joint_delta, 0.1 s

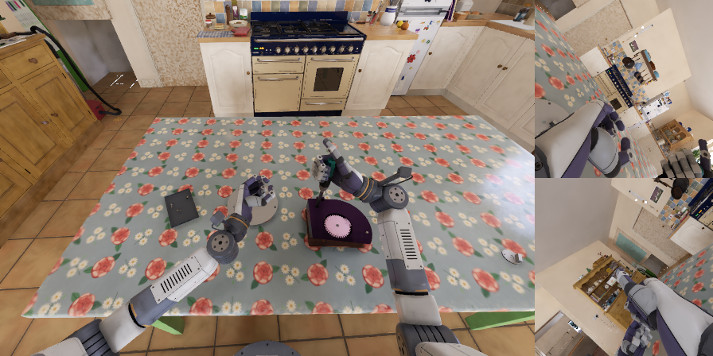R joints 12 16 2 99 113 -65 13, 503 -110 1022, -29 95 16, 95 25 20, 0, tips 68 94 79, 22 42 73, 5 38 70, -11 35 67, -27 38 68. L joints 12 24 -47 107 111 23 8, 534 -13 938, 43 -89 17, -90 -43 1, 5, tips 18 -32 107, 18 -61 108, 6 -44 74, -10 -40 66, -21 -39 60. Torso joints 679. Base. Camera 129 0 1390, 69 0 -73, 0 -100 0

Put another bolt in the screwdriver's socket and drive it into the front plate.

R502500500503500505512500t496502500i500500497m500501494r500502496l500501496 L500500500500501500499500t500500500i500500500m500500499r500500500l500500500 B500500500
